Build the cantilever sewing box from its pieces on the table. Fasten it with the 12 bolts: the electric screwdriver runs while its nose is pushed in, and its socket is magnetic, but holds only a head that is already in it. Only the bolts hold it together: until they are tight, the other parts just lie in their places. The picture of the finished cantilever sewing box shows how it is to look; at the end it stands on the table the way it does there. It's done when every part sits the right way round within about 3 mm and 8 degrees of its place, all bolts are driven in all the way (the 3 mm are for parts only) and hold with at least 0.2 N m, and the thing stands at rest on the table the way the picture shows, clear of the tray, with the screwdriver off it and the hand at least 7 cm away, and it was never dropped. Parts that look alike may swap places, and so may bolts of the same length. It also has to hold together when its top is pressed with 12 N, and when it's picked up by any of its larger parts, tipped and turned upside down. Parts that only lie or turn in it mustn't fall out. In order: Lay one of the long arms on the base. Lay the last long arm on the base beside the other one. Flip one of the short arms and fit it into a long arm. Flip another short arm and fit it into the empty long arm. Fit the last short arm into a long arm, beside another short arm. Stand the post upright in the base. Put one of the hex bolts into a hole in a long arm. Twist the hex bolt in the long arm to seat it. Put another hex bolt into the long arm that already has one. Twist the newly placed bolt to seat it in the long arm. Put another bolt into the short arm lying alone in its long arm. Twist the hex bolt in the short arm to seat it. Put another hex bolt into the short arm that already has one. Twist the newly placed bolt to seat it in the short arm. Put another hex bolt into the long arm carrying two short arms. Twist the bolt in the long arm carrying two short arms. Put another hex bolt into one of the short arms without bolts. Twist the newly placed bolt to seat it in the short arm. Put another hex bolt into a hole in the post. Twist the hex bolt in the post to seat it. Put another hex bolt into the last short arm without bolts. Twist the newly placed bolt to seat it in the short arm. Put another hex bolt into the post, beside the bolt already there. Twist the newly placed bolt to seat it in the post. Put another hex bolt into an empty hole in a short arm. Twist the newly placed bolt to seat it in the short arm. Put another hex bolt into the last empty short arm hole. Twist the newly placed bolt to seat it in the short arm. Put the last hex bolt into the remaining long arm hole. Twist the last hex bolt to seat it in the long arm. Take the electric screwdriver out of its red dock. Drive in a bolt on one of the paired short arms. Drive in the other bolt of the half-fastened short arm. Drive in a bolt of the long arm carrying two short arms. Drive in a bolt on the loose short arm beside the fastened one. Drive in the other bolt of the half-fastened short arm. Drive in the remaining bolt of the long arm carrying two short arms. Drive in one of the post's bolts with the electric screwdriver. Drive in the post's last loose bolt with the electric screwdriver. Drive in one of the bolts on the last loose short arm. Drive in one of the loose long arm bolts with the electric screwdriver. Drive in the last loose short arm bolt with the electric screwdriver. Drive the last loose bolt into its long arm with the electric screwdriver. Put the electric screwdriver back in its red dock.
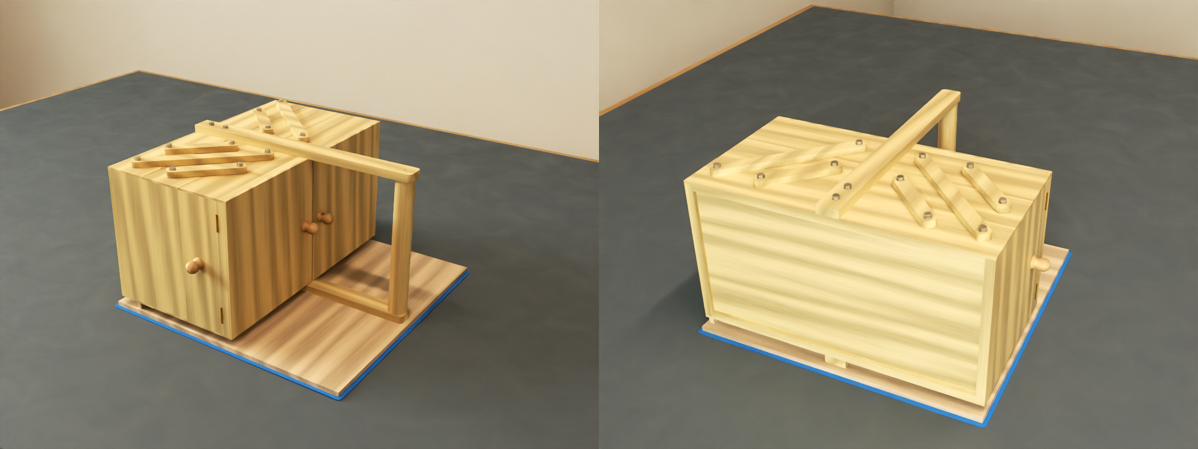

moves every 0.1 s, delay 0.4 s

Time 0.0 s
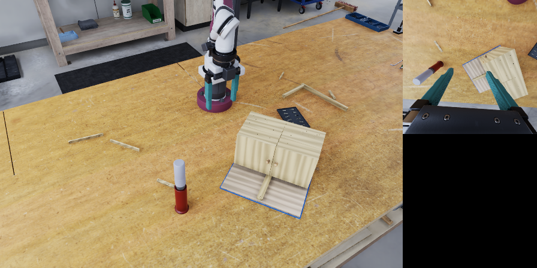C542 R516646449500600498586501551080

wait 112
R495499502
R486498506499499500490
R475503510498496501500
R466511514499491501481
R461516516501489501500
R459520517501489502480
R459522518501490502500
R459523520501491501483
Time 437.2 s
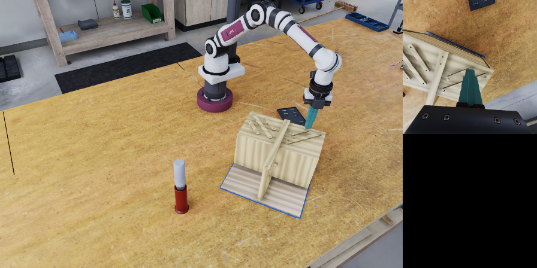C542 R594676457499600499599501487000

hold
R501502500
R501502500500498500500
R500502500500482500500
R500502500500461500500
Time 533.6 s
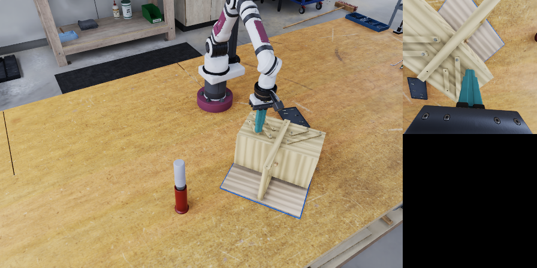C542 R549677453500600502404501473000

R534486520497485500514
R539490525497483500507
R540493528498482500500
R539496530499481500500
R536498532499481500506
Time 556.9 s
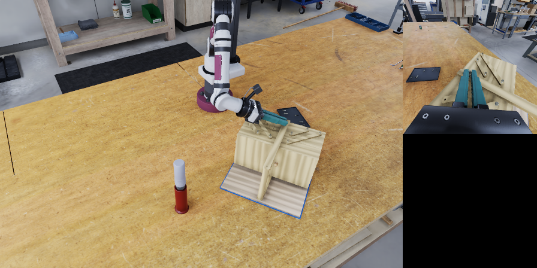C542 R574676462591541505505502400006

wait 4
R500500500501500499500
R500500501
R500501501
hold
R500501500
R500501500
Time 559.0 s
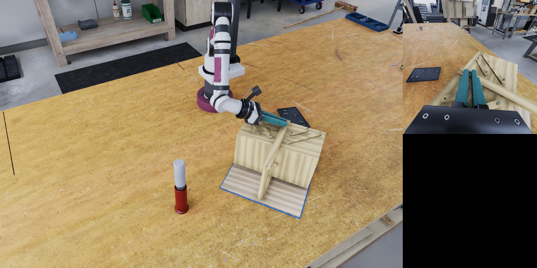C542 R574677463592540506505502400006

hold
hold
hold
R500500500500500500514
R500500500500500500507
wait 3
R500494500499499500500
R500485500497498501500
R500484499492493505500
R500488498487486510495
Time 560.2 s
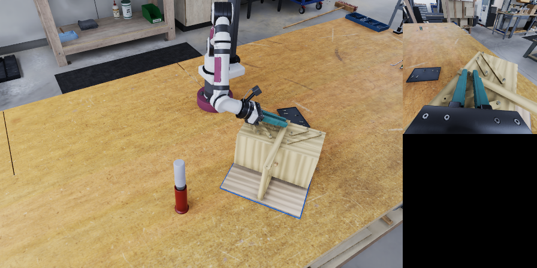C542 R574677463592540506505502400013

R500493498484481514500
R500495498482479515487
R500496498482479516500
R499498498483480517500
R499499498483480517500
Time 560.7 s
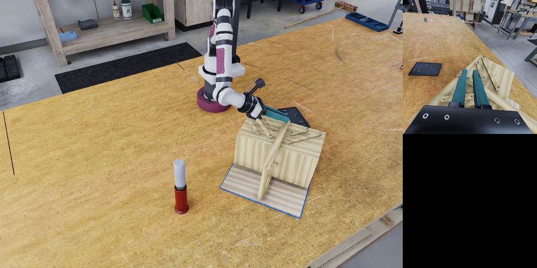C542 R574672462589546509513494401013

R500499498483480518500
R500500497484480518500
R500501497485480518500
R500502498485481518500
R500503498485481519500
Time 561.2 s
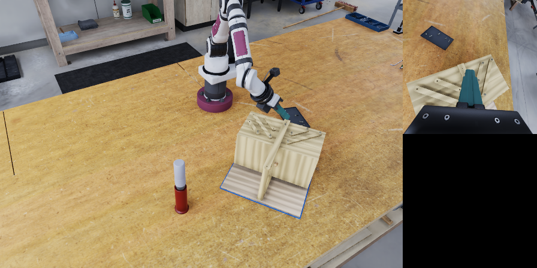C542 R574669461560577520559473424000

R499505498487481519500
R499506498488482517500
R500508499491485514500
R500511499496490510500
R500509499499495506500
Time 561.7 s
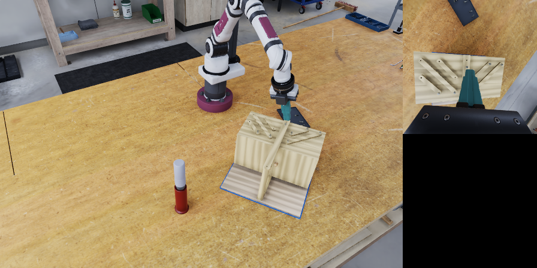C542 R575670460523597509590482460000

R500504500
hold
hold
hold
hold
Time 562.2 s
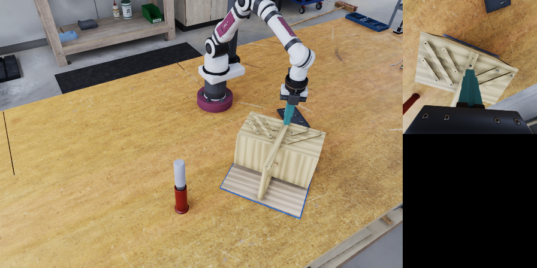C542 R575674459499600499599501484000

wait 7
R501501503
R502503509
R502504510
R501503505
R500503501
R500503500
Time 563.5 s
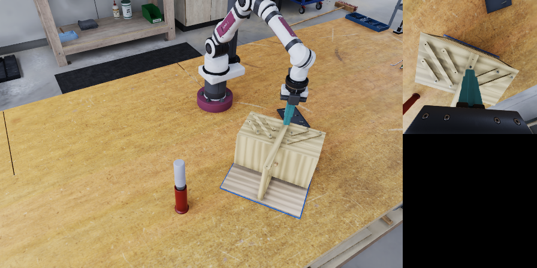C542 R575674459499600499599501484000

R500502500
R500502500
R500502500
hold
hold
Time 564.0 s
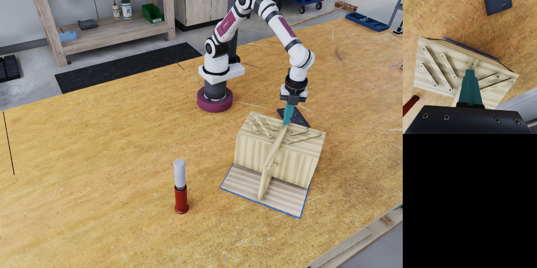C542 R575676462499600499599501484000

hold
R500502501500488500500
R500502500500466500500
R500502500500452500500
R499502500500448500500
R499502500500447500500
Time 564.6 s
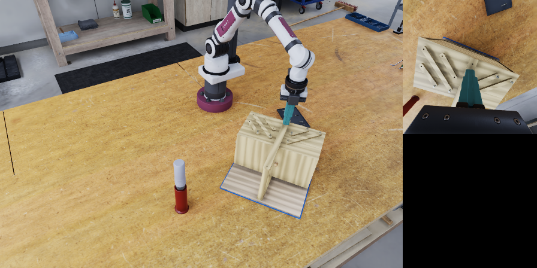C542 R575676462499600499599501486000

R500502500500446500500
R500502500500446501500
R500502500500447501500
R500502500500447500500
R500502500500447500500
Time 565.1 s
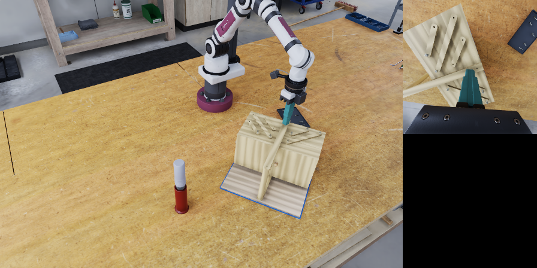C542 R576676462501600498579500562000

R499502500500447500500
R499502500500446500500
R500502500500446500500
R500502500500447500500
R500502500500447500500
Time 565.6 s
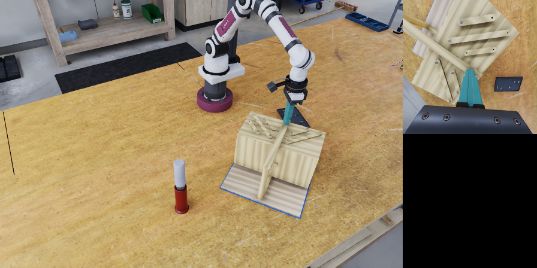C542 R576676463502600500480501598000

R500502500500447500500
R500502500500459500500
R500502500500480500500
hold
hold
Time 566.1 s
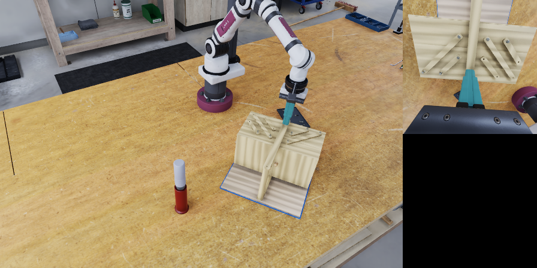C542 R575676463501600502406501534000

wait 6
R500502500500510500500
R500502500500531500500
R500502500500547500500
R500502500500553500500
R500502500500554500500
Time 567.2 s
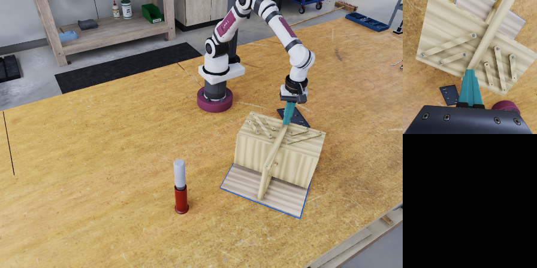C542 R575676463501600502400501508000

R500502500500554500500
R500502500500554500500
R500502500500553500500
R500502500500553500500
R500502500500554500500
